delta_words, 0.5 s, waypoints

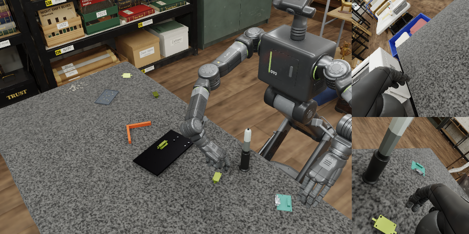R 117 1058 1009, 0 100 0, 91 0 -41, 49, tips 15 15 124, 24 79 125, 7 79 125, -10 40 66, -21 39 60. L 378 840 687, 0 100 1, 80 -1 60, 96, tips 15 12 123, 21 -106 124, 4 -106 125, -13 -107 122, -28 -104 102. Base. Camera 1155, -3 61 79, 100 5 0

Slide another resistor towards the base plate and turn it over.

R right 5 down 77 away 16 tipaway 0 open 1t500500500i500500500m500500500r500500500l500500500 L right 0t500500500 B500500500
